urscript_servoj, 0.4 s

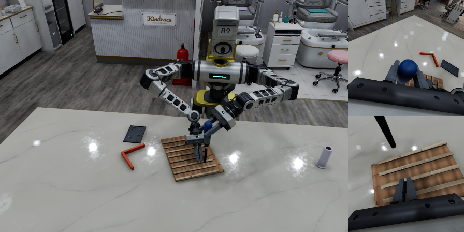R joints 104 29 -123 107 -128 46 -101, 526 -73 33, 57 21 -79, 34 -94 0, 6. L joints 101 22 -91 75 -71 38 -11, 600 -56 259, 42 -74 -53, -87 -49 0, 34. Torso joints 288. Base. Camera 1492 -57 940, -82 -12 -57, -15 99 0
servoj([1.8087, 0.5090, -2.1471, 1.8618, -2.2314, 0.7957, -1.7563]) # right
rq_move(241) # right
servoj([1.7643, 0.3882, -1.5824, 1.3154, -1.2405, 0.6680, -0.1997]) # left
rq_move(176) # left
set_torso([0.288])
set_base([0.000, 0.000, 0.0000])

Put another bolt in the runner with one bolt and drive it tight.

servoj([1.8191, 0.4718, -2.1565, 1.8596, -2.2352, 0.8502, -1.7547]) # right
rq_move(254) # right
servoj([1.7657, 0.3894, -1.5822, 1.3171, -1.2405, 0.6683, -0.1986]) # left
rq_move(254) # left
